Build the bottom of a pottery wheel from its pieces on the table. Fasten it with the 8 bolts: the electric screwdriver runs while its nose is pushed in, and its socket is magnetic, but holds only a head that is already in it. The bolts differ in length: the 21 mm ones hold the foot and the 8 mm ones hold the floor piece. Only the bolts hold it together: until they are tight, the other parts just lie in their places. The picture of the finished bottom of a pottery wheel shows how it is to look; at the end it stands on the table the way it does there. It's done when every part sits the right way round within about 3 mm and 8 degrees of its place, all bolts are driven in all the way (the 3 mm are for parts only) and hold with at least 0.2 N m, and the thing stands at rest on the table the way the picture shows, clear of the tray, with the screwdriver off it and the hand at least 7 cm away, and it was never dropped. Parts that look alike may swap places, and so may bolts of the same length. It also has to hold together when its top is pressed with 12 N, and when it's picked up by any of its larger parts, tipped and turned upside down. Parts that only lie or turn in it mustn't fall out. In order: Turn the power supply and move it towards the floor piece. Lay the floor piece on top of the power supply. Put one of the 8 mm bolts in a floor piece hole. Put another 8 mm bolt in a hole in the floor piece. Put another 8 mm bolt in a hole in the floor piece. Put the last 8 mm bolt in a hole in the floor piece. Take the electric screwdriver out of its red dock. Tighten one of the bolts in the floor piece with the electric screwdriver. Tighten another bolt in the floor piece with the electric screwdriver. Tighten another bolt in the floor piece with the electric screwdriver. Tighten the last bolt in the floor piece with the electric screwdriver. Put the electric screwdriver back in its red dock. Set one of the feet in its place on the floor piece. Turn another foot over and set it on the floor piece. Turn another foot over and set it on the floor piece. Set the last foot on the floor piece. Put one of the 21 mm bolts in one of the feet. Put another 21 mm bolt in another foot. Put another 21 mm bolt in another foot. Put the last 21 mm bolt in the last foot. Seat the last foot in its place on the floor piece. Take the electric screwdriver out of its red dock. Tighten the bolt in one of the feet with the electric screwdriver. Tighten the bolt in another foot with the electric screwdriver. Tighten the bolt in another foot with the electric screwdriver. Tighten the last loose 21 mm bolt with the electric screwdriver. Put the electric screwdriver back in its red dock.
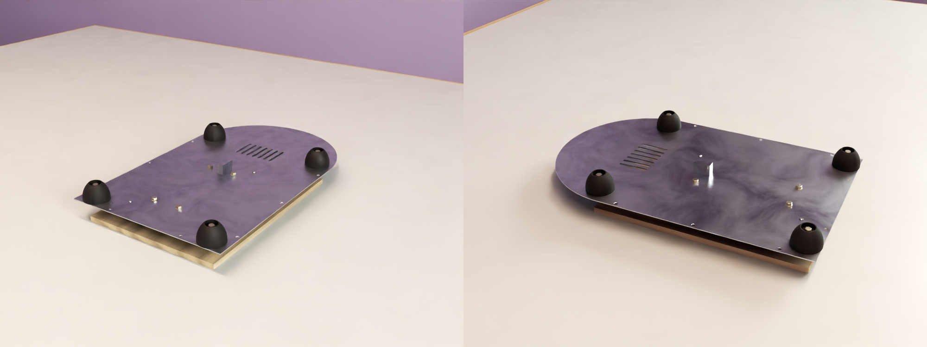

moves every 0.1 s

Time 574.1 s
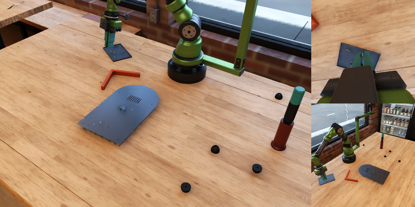C539 R446674568484596479419500559011e492566535

R500509496495500504500
R500509497496500503500e492507502
R500509499497500502500
R500509499e491507499
R500507500
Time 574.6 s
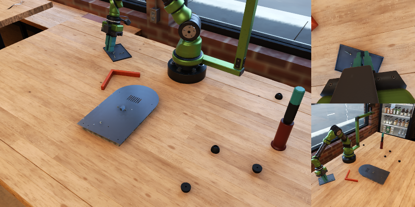C539 R446679567480594473419500559011e488570536

hold
hold
R500500500
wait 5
Re497502497
R499500501
R498501501e495504496
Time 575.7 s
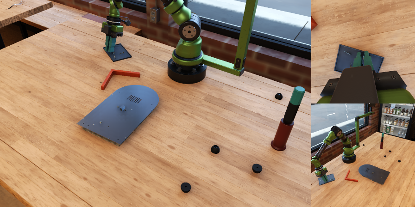C539 R446679567480594473419500559011e486571535

R499502501
R499503501e494505496
R499504501
R500503500e495504496
hold
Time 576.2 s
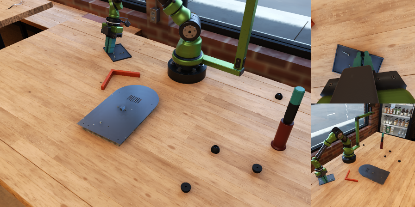C539 R446681568480594473419500559011e484573534

hold
R500501500500500500489
hold
hold
hold
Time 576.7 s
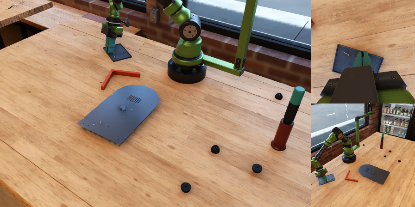C539 R446681568480594473419500559006e483573533

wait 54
R500495498
R501485495500499500500e506493491
R502476486500495500500
R505472473500490500500
R507473461500487500500
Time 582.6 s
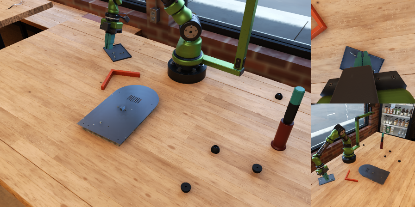C539 R447672562482594472415499553006e489567528

R508475455500485500500
R508478451499484500500
R509482450499483499500
R509486449499483499500
R509489449500483500500
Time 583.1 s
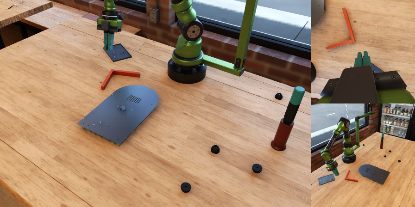C539 R451661536491594467404500526006e505558520

R509492448500483500500
R510494447500483500500
R510496447500483500500
R509497448499484500500
R509499449499484499500e505500487
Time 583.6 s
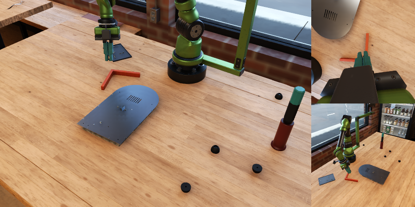C539 R456658508501594466400500496006e514555516

R509500449500483500500
R509502448500483500500
R509503448499484500500
R509504448499484500500
R509505449500484500500
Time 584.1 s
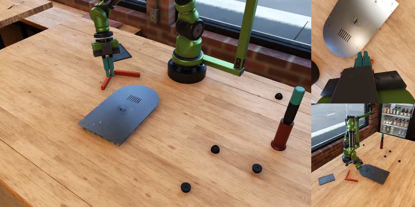C539 R461659481511594468406500466006e514556508

R509506450500484500500
R509509449499483500500
R508511450499484500500
R508512452500484500500
R508512459500486500500
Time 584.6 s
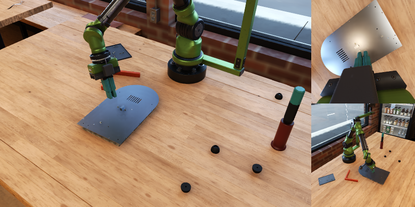C539 R465664454521594473421500439006e509562495

R507512467499489500500
R504511478499493500500
R502510487499496500500e498508488
R501510494
R500511497500499501500
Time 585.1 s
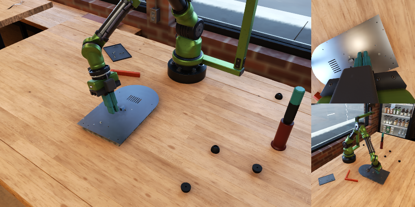C539 R467670443524594475429500430006e506568488

R500511499
R500511500
R500509501
hold
R500501500500500500516
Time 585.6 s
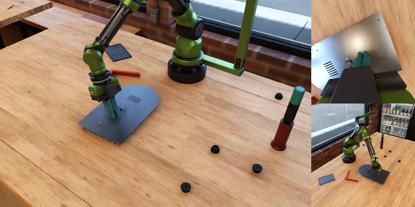C539 R467675443524594476429500429006e505570486

hold
hold
hold
hold
hold
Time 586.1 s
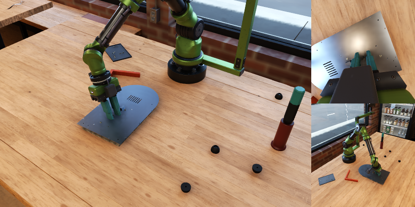C539 R467675443524594476429500429022e505570486

hold
hold
hold
hold
hold
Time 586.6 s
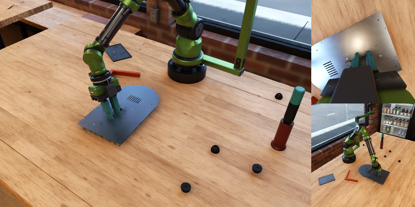C539 R467675443524594476429500429022e505570486

hold
hold
hold
hold
hold
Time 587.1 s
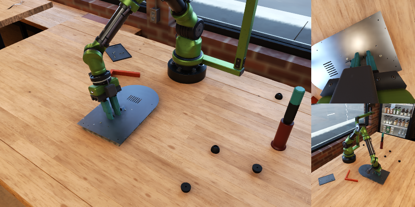C539 R467675443524594476429500429022e505570486

hold
hold
hold
hold
hold
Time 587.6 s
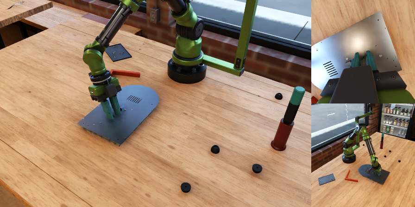C539 R467675443524594476429500429022e505570486

hold
hold
hold
hold
hold
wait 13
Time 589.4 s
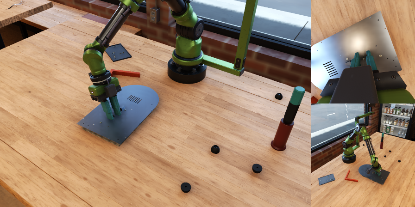C539 R467675443524594476429500429022e505570486

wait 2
R500499500
R500491500501500501500
R500482499504500503490
R501479498508501508500
R501481498512501512500
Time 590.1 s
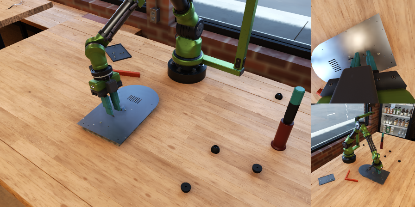C539 R468668443516597483429500430016e510567487

R502487498514501513500
R501494497513501513500
R501504498509500509500
R501511500505500505500
R500510501
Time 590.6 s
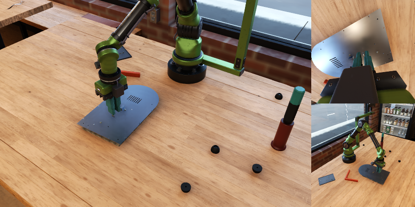C539 R468668442500600500428500430012e519566482

R500504500
hold
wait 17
R499501502
R494505507
R489509512
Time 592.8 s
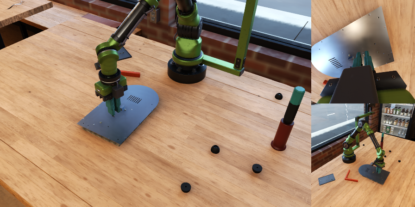C539 R467669443500600500428500430012e518567481

R489511512
R493510508
R496509504
R498507502
R499505501
